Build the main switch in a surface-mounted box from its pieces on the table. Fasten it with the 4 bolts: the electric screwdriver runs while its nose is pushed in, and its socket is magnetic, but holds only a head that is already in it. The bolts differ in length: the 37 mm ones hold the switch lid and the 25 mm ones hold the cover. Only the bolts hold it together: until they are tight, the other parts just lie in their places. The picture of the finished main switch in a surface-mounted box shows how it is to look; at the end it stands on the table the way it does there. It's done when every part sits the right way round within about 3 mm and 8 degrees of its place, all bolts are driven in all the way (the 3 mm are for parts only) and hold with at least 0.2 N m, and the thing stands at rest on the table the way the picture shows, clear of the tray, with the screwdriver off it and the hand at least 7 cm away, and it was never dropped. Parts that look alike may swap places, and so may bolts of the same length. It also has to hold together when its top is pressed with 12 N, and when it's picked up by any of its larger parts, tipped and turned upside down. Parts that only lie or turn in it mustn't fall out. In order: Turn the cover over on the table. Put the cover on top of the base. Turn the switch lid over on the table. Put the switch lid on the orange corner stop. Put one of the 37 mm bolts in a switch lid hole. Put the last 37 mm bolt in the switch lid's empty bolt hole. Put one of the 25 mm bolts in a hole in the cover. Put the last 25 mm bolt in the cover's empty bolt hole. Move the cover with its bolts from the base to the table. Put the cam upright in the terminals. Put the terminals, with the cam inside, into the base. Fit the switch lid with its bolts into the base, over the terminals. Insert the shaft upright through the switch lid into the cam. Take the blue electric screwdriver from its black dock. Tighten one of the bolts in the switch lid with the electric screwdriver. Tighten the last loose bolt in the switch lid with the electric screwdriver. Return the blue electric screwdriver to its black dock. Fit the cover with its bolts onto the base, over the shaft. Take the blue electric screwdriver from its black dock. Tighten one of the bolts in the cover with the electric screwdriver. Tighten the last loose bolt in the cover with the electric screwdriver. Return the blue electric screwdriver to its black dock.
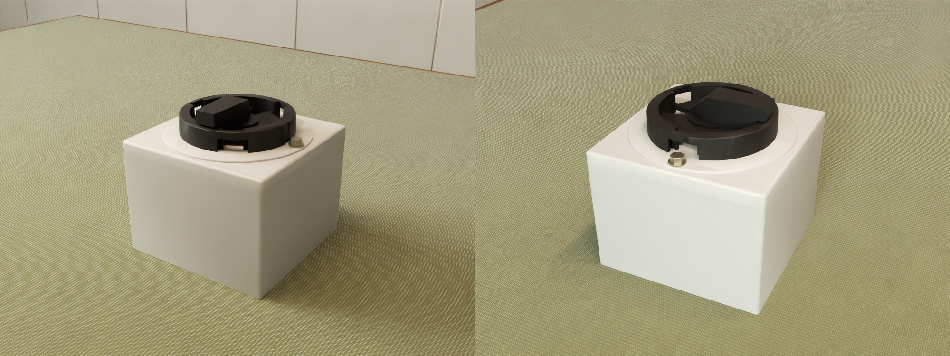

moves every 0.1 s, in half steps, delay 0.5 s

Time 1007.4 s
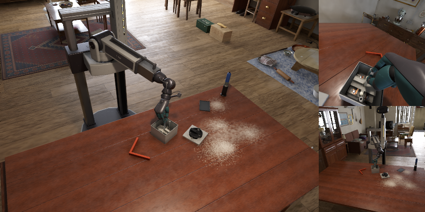C541 R518751510524595479430501428000t515541622i516558621m506533576r492529569l483531561e503700557

R498504499500508500500
R500506497500504500500t501507498i501496499
R500504497500498500500t501506498
hold
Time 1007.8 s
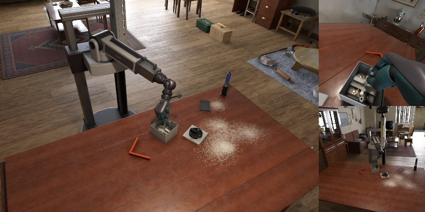C541 R518752510524595479431501428000t515541622i516558621m506533576r492529569l483531561e502701557

R498500499
hold
hold
Ri500495499
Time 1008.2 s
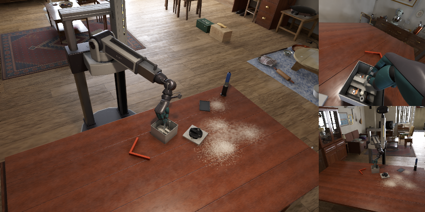C541 R518753510523595478429501429000t515543621i517558621m506533576r492530568l483531561e503702557

hold
R498502499
R498504499
R500506497
